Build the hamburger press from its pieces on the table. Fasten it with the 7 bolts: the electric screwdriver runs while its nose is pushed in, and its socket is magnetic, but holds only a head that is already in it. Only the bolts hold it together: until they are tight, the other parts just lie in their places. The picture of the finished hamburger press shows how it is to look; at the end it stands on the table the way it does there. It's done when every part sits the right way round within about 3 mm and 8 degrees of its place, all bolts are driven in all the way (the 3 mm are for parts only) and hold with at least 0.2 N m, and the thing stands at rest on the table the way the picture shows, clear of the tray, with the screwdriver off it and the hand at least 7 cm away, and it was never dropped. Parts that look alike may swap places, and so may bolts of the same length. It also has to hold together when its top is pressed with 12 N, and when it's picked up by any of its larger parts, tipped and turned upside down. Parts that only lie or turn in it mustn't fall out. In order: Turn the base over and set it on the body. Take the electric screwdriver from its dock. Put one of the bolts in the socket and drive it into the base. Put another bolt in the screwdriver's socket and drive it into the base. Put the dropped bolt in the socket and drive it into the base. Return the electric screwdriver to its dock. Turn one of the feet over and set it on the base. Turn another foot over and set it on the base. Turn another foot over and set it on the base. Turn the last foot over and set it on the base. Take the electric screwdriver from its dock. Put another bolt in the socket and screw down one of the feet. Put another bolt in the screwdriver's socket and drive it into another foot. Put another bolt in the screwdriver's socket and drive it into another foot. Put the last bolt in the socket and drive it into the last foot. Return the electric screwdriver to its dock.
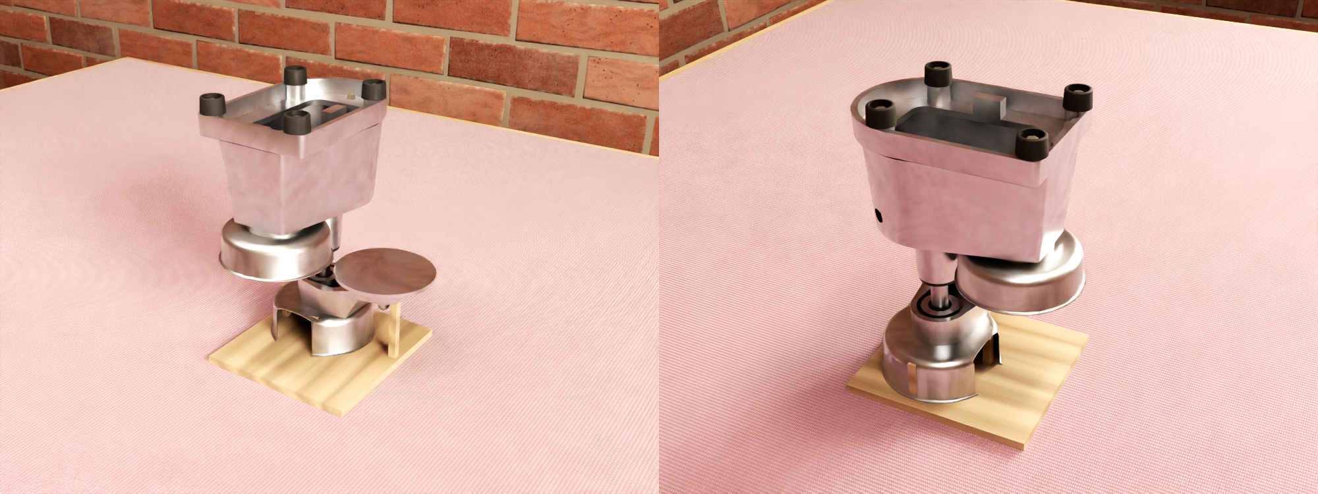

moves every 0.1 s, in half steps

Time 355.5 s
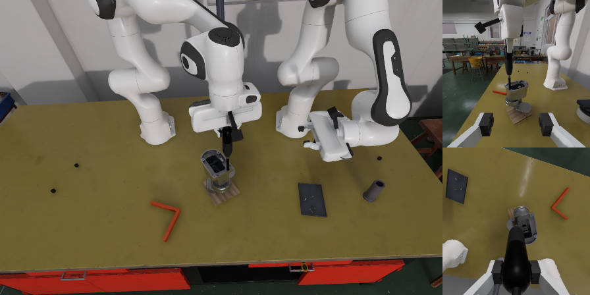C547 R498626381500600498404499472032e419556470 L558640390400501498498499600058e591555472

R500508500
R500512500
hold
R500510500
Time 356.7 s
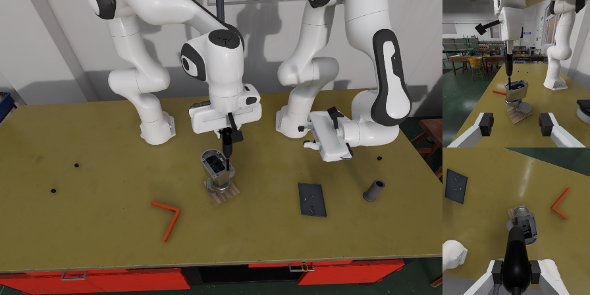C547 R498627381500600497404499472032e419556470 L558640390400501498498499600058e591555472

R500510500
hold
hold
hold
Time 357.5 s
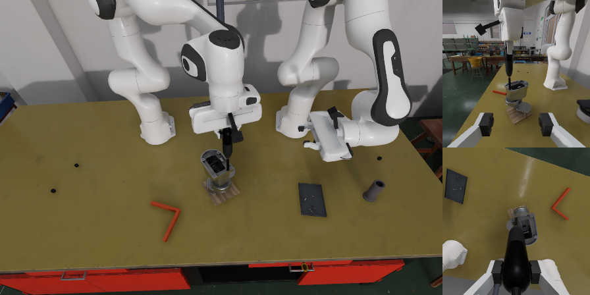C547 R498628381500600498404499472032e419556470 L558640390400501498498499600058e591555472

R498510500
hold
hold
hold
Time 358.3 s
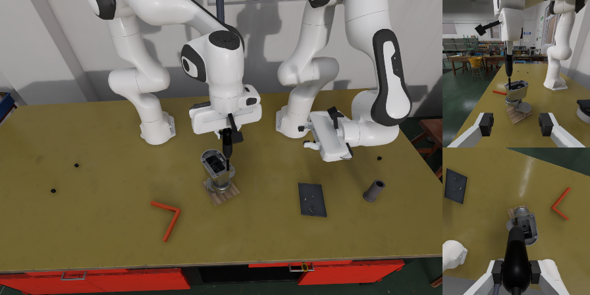C547 R498628381500600498404499472032e419556470 L558640390400501498498499600058e591555472

hold
hold
hold
R498508500
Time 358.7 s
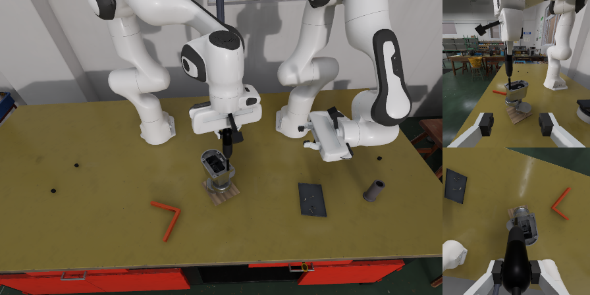C547 R498628381500600498404499472032e419556470 L558640390400501498498499600058e591555472

hold
hold
hold
R500508500
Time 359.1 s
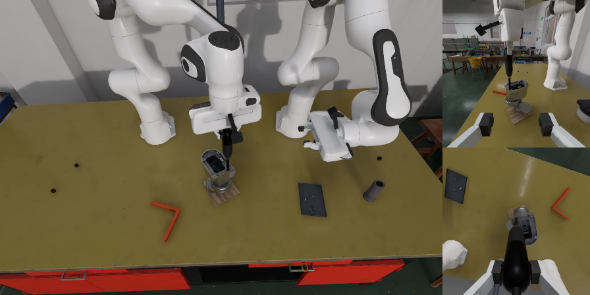C547 R498628381500600498404499472032e419556470 L558640390400501498498499600058e591555472

hold
hold
R498508502
hold
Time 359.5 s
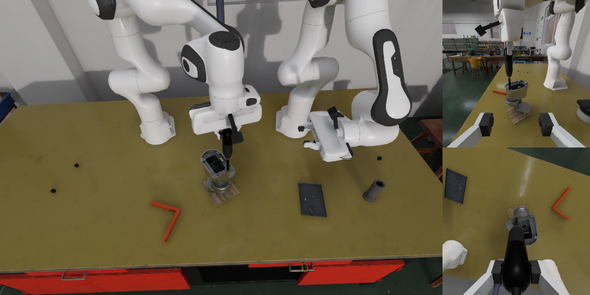C547 R498628381500600498404499472032e419556470 L558640390400501498498499600058e591555472

hold
R500508500
hold
hold
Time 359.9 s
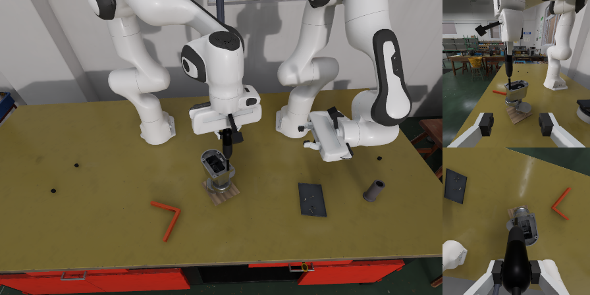C547 R498628381500600498404499472032e419556470 L558640390400501498498499600058e591555472

hold
R498508500
hold
R500508500
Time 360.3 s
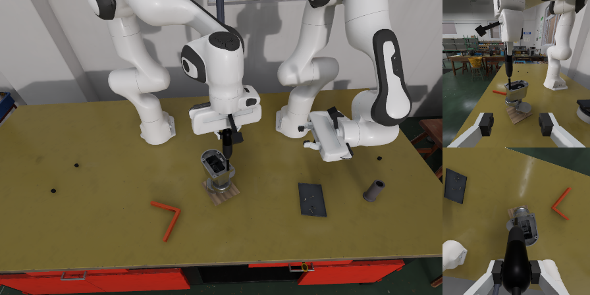C547 R498628381500600498404499472032e419556470 L558640390400501498498499600058e591555472

hold
hold
hold
hold
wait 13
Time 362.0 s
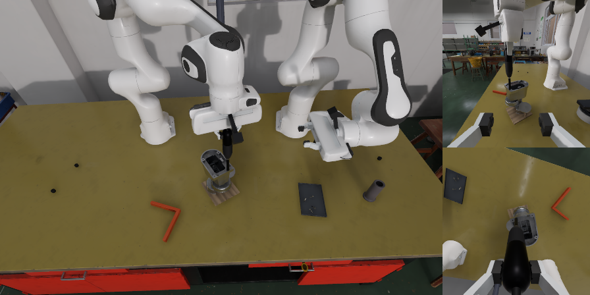C547 R498628381500600498404499472032e419556469 L558640390400501498498499600058e591555472

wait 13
L498498500
L488492499
R498504500 L474486499
R498498500 L452476501
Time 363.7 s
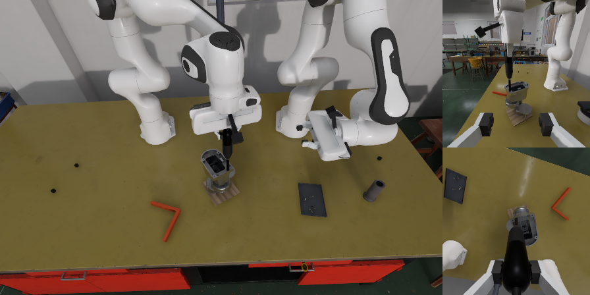C547 R498628381500600498404499472032e419556470 L556639389400500498498499600058e590555473

R500492500 L432470501
R500488500 L415466501
R500480500 L413470503
R502470502 L423474502
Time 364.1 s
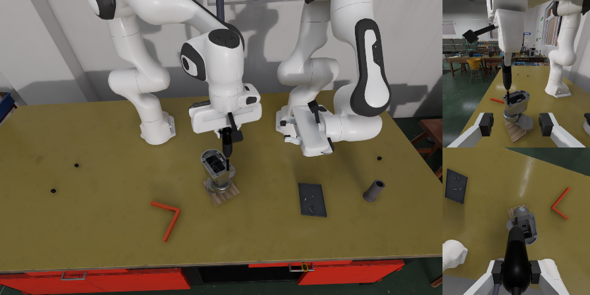C547 R498626381500600498404499472032e418556470 L540632390400500498498499600058e587554481

R504468502500498500500 L442482500
R504468502500492500500 L464490498
R506468501500484500500 L482496498
R514472504500470500500
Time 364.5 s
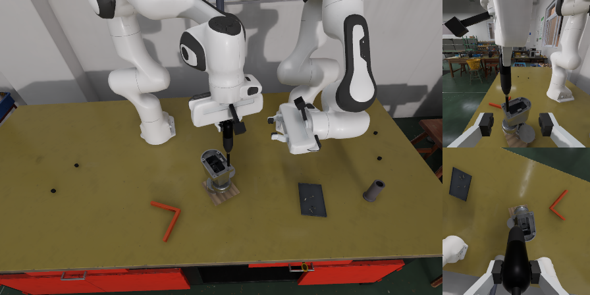C547 R499620381500600497406499467032e418556471 L531630389400501498498499600058e586554484

R519478508502458500500
R523482511502448500500
R525484509500444498500
R527486509500442498500
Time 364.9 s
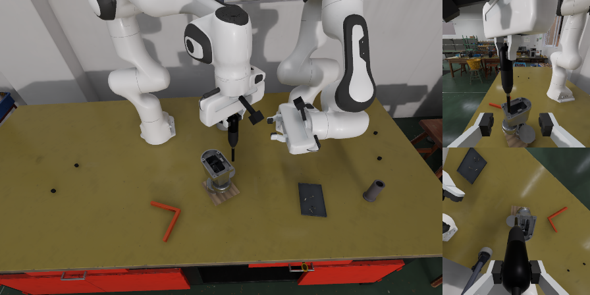C547 R503616383501600499424500435032e419556469 L531630389400501498498499600058e586554484

R529490509500444500500
R531492511500444500500
R535494512500442500500
R541494513500442498500
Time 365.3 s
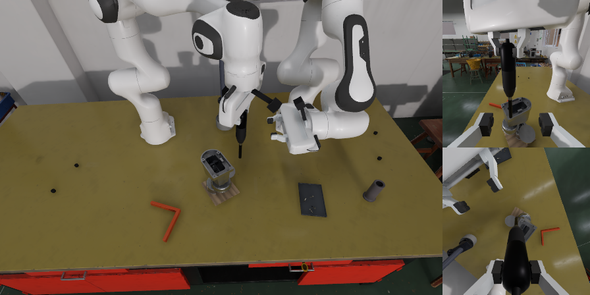C547 R510614385501600499457500410032e420557466 L531630389400501498498499600058e586555484

R545498515500444498500
R543496515498448498500
R537496512498458500500
R527496511500472500500
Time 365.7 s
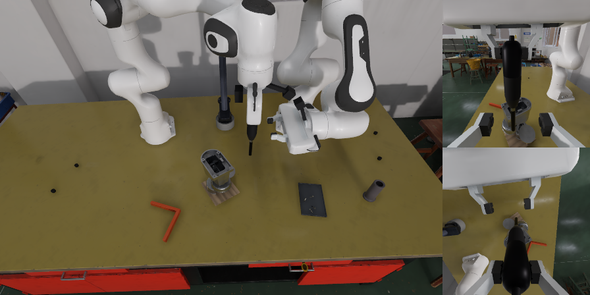C547 R519614388502600500494500400032e422558462 L531630389400501498498499600058e586555484

R517498508500482500500
hold
R502498500
hold
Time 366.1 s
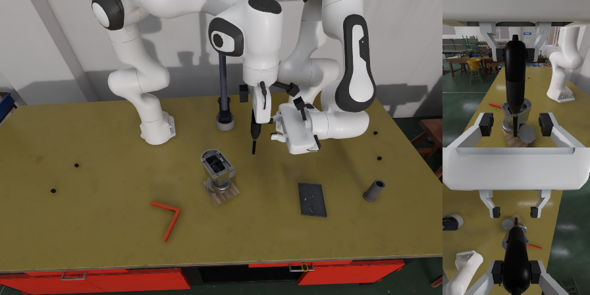C547 R521614389502600500502500400032e423558461 L531630389400501498498499600058e586555484

hold
hold
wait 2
R500498500500498500500
hold
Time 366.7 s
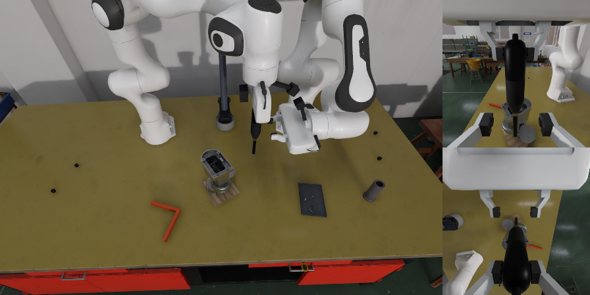C547 R521614389502600500503500400032e423558461 L531630389400501498498499600058e586554484

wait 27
L498500500
L492500499
L484500498
L474500497
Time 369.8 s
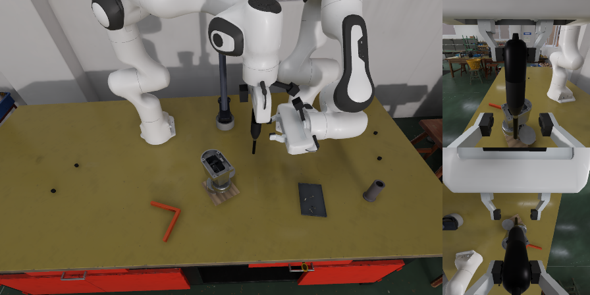C547 R521614389502600500503500400032e423558461 L530630389400501498498499600058e586554483

L468500497498500502500
L464498496
L466498498
L470498501
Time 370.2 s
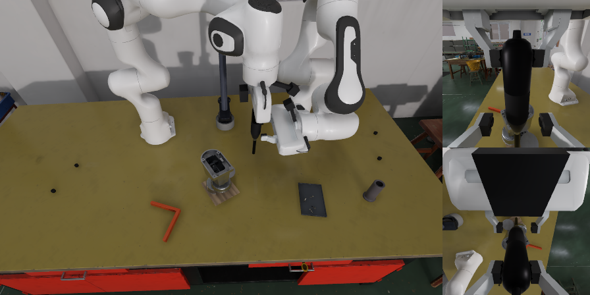C547 R521614389502600500503500400032e423558461 L523630388400500498498500600058e585554482

L474500501
L482500500
L490500499
hold
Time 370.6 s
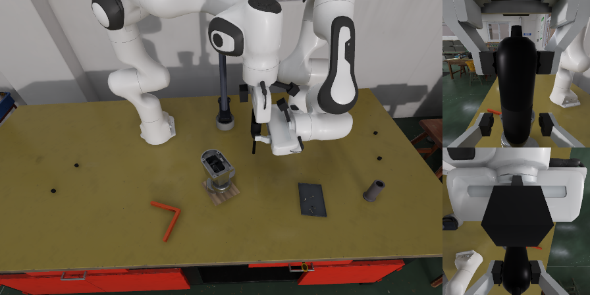C547 R521614389502600500503500400032e423558461 L519630388400500498498500600058e585554482

hold
L500500500500500500460
L500500500500500500460
L500500500500500500460
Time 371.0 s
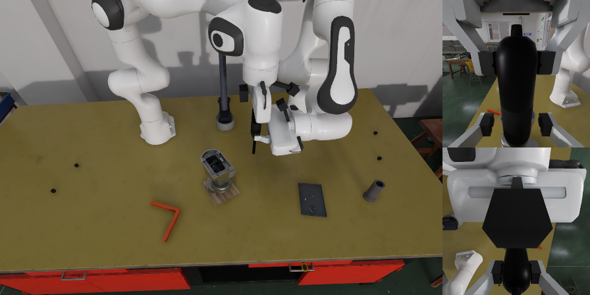C547 R521614389502600500503500400032e423558461 L518630388400500498498500600050e585554482

L500500500500500500460
L500500500500500500465
R500500500
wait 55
R500500500500500500524
